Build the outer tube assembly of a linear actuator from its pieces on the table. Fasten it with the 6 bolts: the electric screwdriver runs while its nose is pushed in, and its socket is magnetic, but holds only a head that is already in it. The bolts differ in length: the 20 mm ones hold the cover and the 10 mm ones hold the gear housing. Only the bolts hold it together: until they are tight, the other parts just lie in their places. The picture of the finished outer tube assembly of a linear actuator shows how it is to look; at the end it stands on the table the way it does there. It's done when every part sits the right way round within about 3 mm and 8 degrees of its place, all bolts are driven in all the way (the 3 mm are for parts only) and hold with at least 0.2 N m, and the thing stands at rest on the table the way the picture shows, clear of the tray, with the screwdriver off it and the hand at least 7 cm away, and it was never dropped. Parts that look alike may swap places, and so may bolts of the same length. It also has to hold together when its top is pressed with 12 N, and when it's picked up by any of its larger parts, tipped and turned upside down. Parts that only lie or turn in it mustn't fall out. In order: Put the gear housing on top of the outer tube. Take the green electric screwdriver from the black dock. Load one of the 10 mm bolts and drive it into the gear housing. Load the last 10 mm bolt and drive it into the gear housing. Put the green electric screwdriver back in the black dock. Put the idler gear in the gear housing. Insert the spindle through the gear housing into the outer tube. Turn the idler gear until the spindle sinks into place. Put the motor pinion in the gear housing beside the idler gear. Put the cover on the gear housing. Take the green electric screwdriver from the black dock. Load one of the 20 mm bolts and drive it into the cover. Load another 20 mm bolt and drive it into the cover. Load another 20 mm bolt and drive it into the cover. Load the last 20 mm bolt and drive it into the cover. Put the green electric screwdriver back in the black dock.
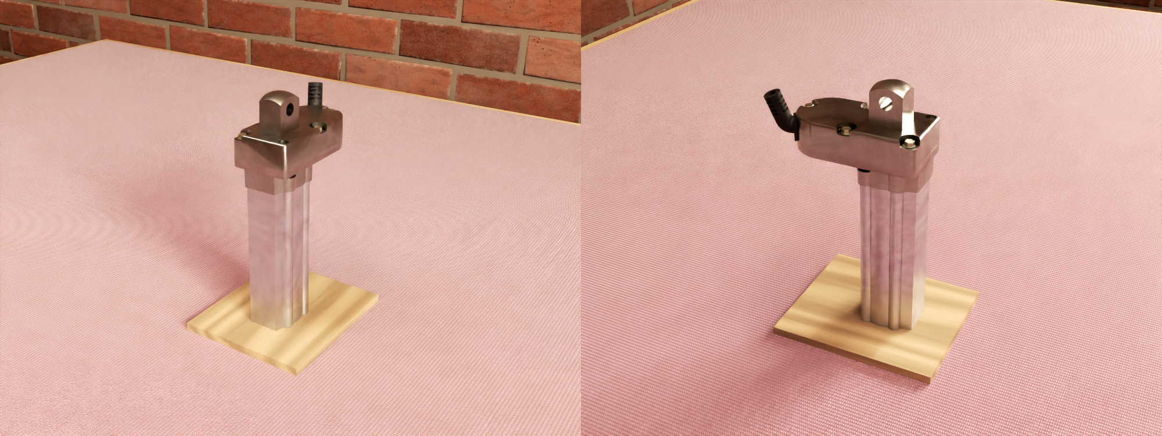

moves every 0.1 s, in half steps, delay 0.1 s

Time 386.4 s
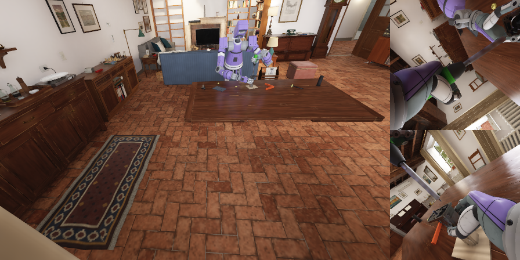C536 R663681736595525520521499402030t516524624i521569625m504570625r488569622e576669815 L659626718478514403596488476000t516463624i518454624m506459576r490461573e731650808

R499504498t500516496
Li505524486
hold
hold
hold
Rt499516496
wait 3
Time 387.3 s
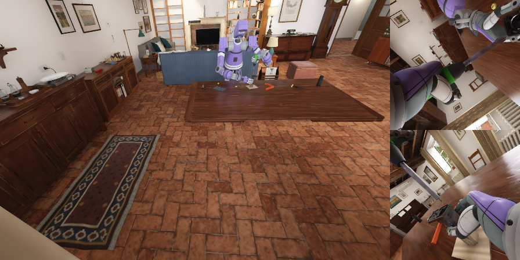C536 R663681736595525520521499402030t516524624i521569625m504569625r487569622e576669816 L659626718478514403596488476000t516464624i518455624m506459576r490461573e731650808

hold
hold
hold
hold
Ri499493498
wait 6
Rt499516496 Li505523487
hold
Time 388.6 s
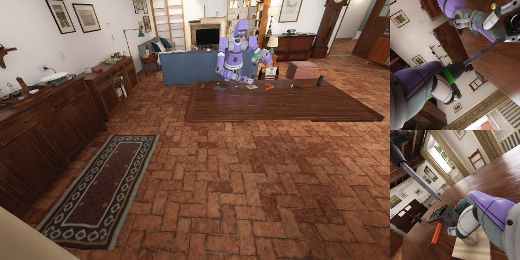C536 R663681736595525520521499402030t516524624i521569625m504569625r487569622e576669816 L659626718478514403596488476000t516463624i518454624m506459576r490461573e731650808

hold
Rm500498500
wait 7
Rt498516496
hold
hold
hold
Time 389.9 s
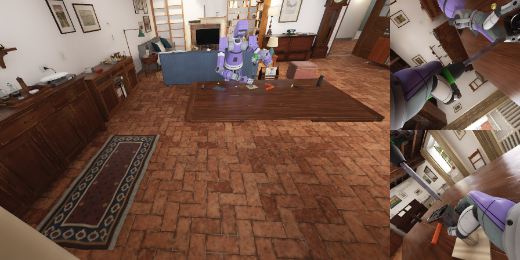C536 R663681736595525520521499402030t516524624i521569625m504569625r487569622e576669816 L659626718478514403596488476000t516463624i518454624m506459576r490461573e731650808

hold
hold
hold
hold
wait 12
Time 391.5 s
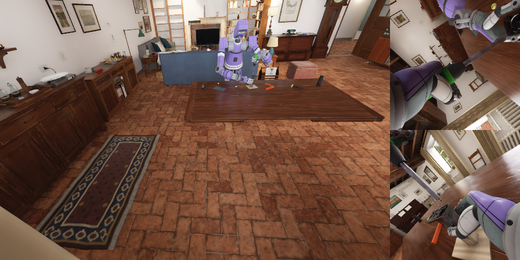C536 R663681736595525520521499402030t516524624i521569625m504569625r487569622e576669816 L659626718478514403596488476000t516463624i518454624m506459576r490461573e731650808

hold
hold
hold
hold
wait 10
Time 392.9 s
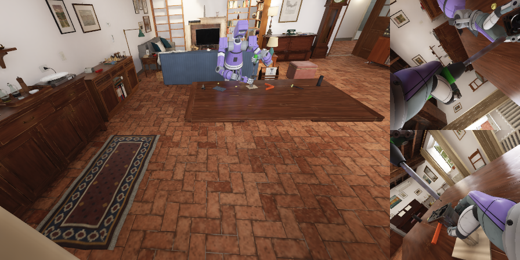C536 R663681736595525520521499402030t516524624i521569625m504569625r487569622e576669816 L659626718478514403596488476000t516463624i518454624m506459576r490461573e731650808

hold
Rr501496499
hold
hold
Rr500497499
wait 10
Lt504475489
hold
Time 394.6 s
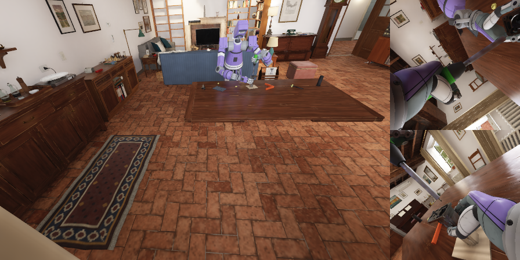C536 R663681736595525520521499402030t516524624i521569625m504569625r488569621e576669816 L659626718478514403596488476000t516463624i518454624m506459576r490461573e731650808

hold
L500510500t505475490i505524486
L499524503
L497532504
L498524501
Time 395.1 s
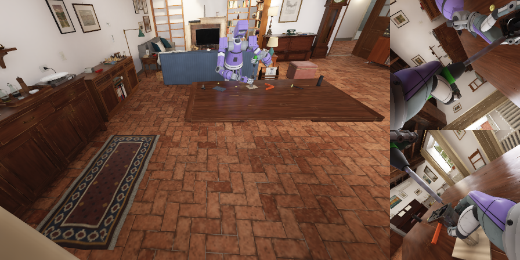C536 R663681736595525520521499402030t516524624i521568625m504569625r488569621e576669816 L658629718478514403596488476000t515463624i518455624m506459576r490461573e731651809

L500516500
Rm500497499
Li505523487
hold
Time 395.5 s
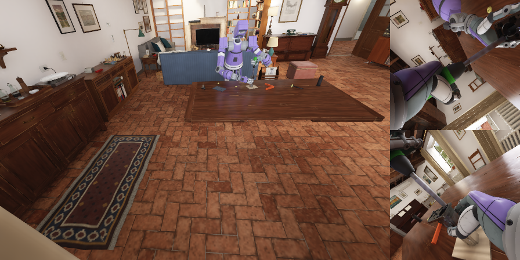C536 R663681736595525520521499402030t516524624i521568625m504569625r488569621e576669816 L658632718478514403596488476000t515463624i518454624m506459576r490461573e731653810

hold
hold
hold
hold
L499500498
hold
Lt506475489
hold
hold
Rm500498499 Li505524486
hold
hold
Lt505475490
hold
hold
hold
Li505523487
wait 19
Rm500498500
hold
hold
hold
hold
hold
hold
hold
hold
hold
hold
hold
hold
L500504500
L500506500
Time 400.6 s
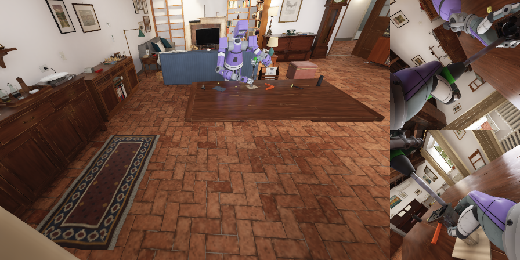C536 R663681736595525520521499402030t516524624i521569625m504569625r488569621e576669816 L658632718478514403596488476000t516463624i518454624m506459576r490461573e731653810

L499506498
L499504498
L500504500
L500504500
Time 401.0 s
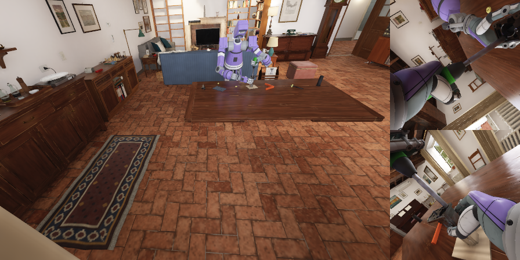C536 R663681736595525520521499402030t516524624i521569625m504569625r488569621e576669816 L658633718478514403596488476000t516463624i518454624m506459576r490461573e731653811

hold
L502502499
L502504499
hold
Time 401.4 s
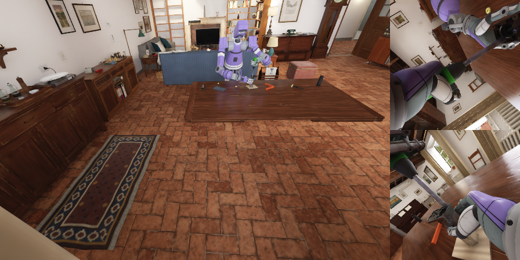C536 R663681736595525520521499402030t516524624i521569625m504569625r488569621e576669815 L658634718478514403596488476000t516463624i518454624m506459576r490461573e731653811

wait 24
Rt499516496
hold
hold
hold
Rm500497499
hold
hold
hold
hold
hold
hold
hold
hold
hold
hold
hold
hold
hold
hold
hold
hold
hold
hold
hold
hold
L500502500
L500504500
L500506500
hold
L499508498
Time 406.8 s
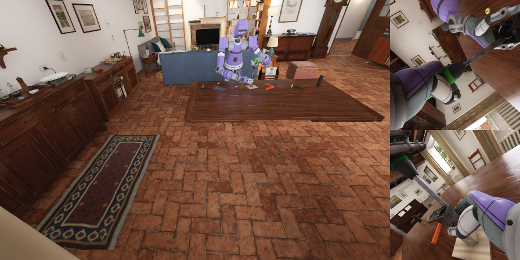C536 R663681736595525520521499402030t516524624i521569625m504569625r488569621e576669815 L658634718478514404596488476000t515463624i518454624m506459576r490461573e731653811

hold
hold
hold
hold
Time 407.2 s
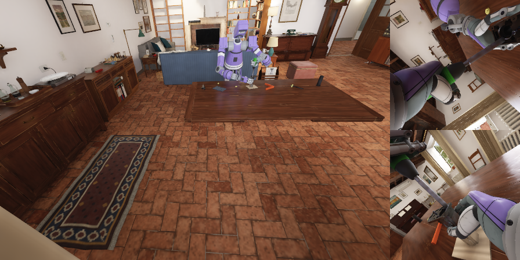C536 R663681736595525520521499402030t516524624i521569625m504569625r488569621e576669815 L658635718478514404596488476000t515463624i518455624m506459576r490461573e731653811

L500506500
hold
L500508500t506475489
hold
hold
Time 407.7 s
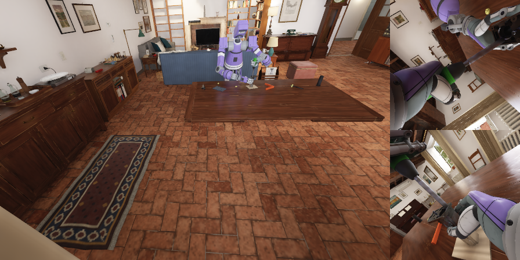C536 R663681736595525520521499402030t516524624i521569625m504569625r488569621e576669815 L658635718478514404596488476000t515463624i518455624m506459576r490461573e731653811

hold
Lt506475490
hold
hold
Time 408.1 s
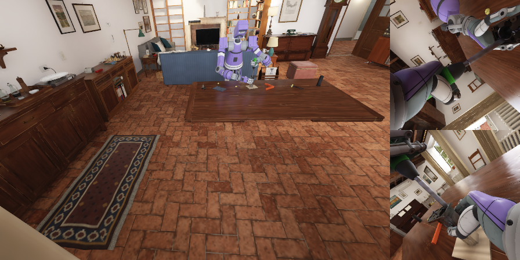C536 R663681736595525520521499402030t516524624i521569625m504569625r488569621e576669815 L658635718478514404596488476000t516463623i518454624m506459576r490461573e731653811

hold
hold
hold
hold
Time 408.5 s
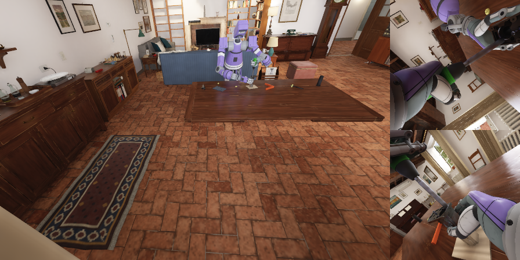C536 R663681736595525520521499402030t516524624i521569625m504569625r488569621e576669815 L658635718478514404596488476000t516463624i518455624m506459576r490461573e731653811

L500508500
hold
hold
hold
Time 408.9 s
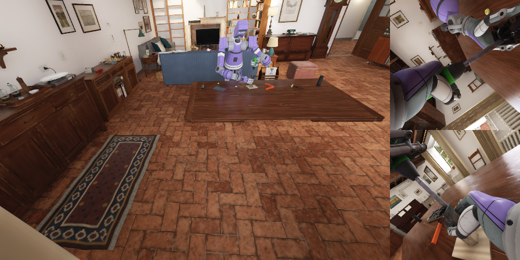C536 R663681736595525520521499402030t516524624i521569625m504569625r488569621e576669815 L658635718478514404596488476000t516463624i518455624m506459576r490461573e731653811

hold
hold
hold
hold
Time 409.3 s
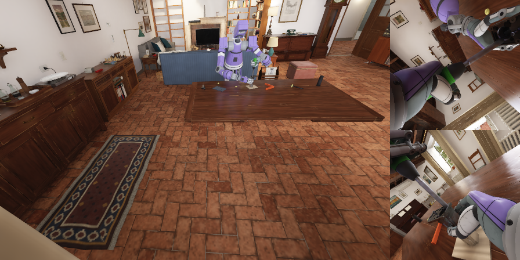C536 R663681736595525520521499402030t516524624i521569625m504569625r488569621e576669815 L658635718478514404596488476000t516463624i518455624m506459576r490461573e731653811

Rr500498499 L499506498
hold
hold
L500506500
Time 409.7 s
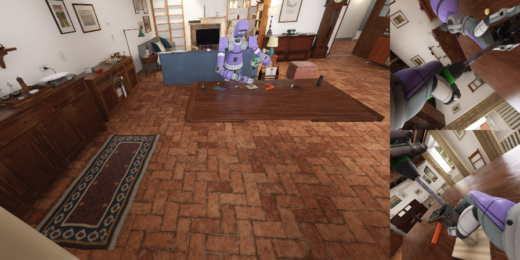C536 R663681736595525520521499402030t516524624i521569625m504569625r488569621e576669815 L658635718478515404596488476000t516463624i518455624m506459576r490461573e731653811

hold
hold
L500508500
hold
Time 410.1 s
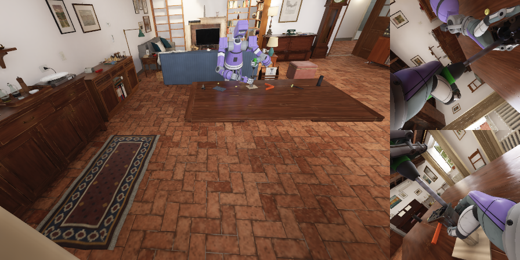C536 R663681736595525520521499402030t516524624i521569625m504569625r488569621e576669815 L658635718478514404596488476000t516463624i518455624m506459576r490461573e731653811

hold
Rr500498500
hold
hold
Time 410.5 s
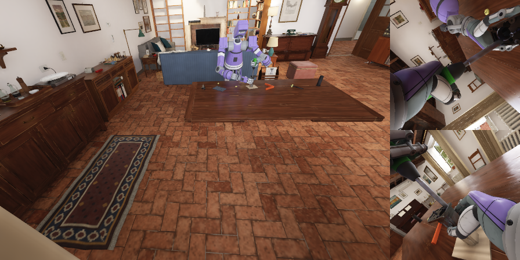C536 R663681736595525520521499402030t516524624i521569625m504569625r488569621e576669815 L658636718478514404596488476000t516463624i518455624m506459576r490461573e731654812

hold
Rr500497499
hold
L499506498
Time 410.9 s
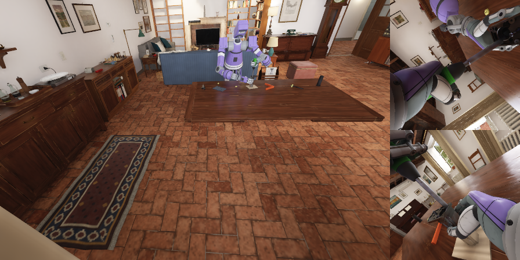C536 R663681736595525520521499402030t516524624i521569625m504569625r488569622e576669815 L658636718478514404596488476000t516463624i518455624m506459576r490461573e731654812

L499508498
Rr500498500
R499502498t499515496i500492498m500496499 L502506499t501474489i504521488
Li505522487m501500497
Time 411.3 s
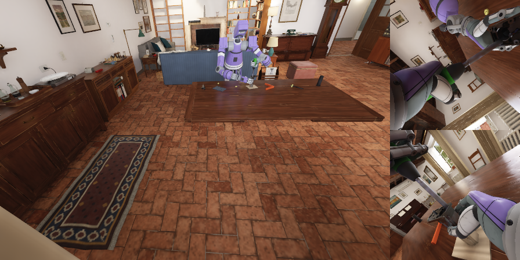C536 R663681736595525520521499402027t515526624i521568624m504569625r488568621e576669816 L658636718478514404596488476000t517463624i518455623m506459574r490461571e731654812

Rr500497499
L500506500t504473489i505524486
hold
Rr500498500 Lt505473488
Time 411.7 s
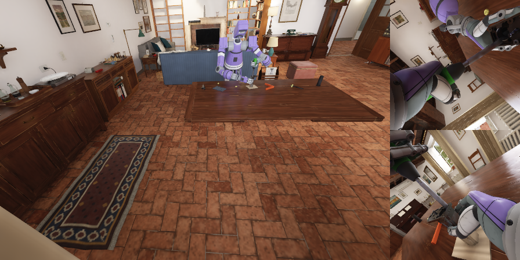C536 R663681736595526520521499402027t515526624i521567624m504568625r487568621e576669815 L658636718478515404596488476000t515462623i518455623m506459574r490461571e731654812

Lt505473488m500500496
L497506499i506525485m500500496r500499495
hold
Rr500497499 Lt505472488
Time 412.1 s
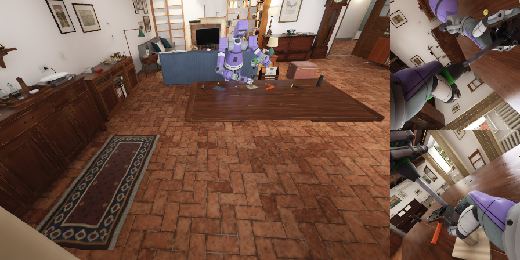C536 R663681736595526520521499402027t515526624i521567624m504568625r487568622e576669815 L658636718478515403596488477000t515461624i518455624m506459574r490461571e731654812

Li505525485
hold
hold
Le566416494
Lt506472487
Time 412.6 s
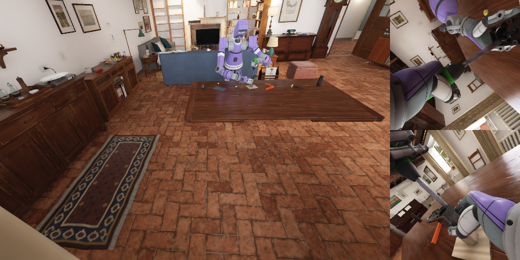C536 R663681736595526520521499402027t515526624i521567624m504568625r487568621e576669815 L658636718478515404596488476000t515462624i518455624m506459574r490461571e731654812

hold
Rt500516496
hold
L498502501m500500496
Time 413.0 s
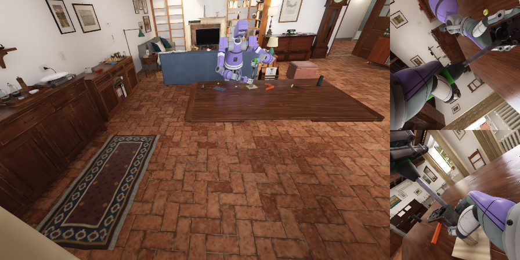C536 R663681736595525520521499402027t515526624i521567624m504568625r487568621e576669816 L658636718478515403596487476000t516462624i518455624m506460574r490462570e739643811

L498498501
L500492500
L500486500
L500472500
